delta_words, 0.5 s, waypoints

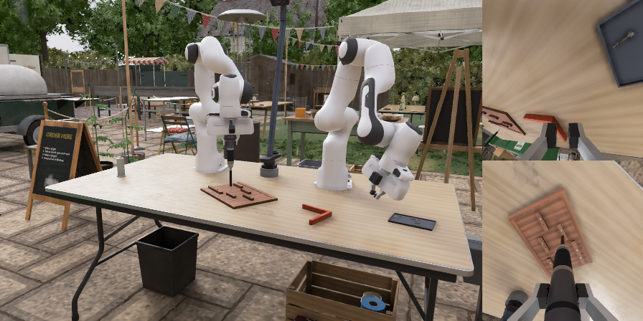R -46 260 1558, 1 100 -2, -99 1 -11, 30. L 507 418 1329, -35 92 19, 35 31 -88, 14. Camera 511, 0 21 98, 100 0 0

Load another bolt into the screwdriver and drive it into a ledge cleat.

R up 1 close 30 L right 106 down 19 near 36 tipnear 16 cw 37 tipright 13
